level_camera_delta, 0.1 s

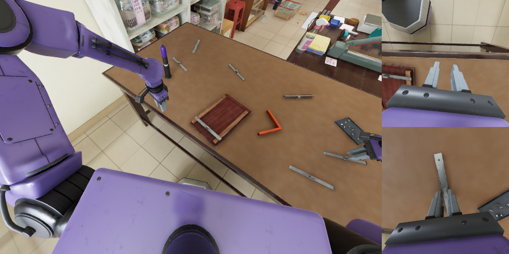R 751 589 171, 0 100 0, 27 0 96, 15. L -146 519 401, 0 100 0, -68 0 73, 30. Base. Camera 630, 0 88 48, 100 0 0

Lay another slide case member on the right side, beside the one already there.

R504518499500500500500 L500500500500500500500 B500500500
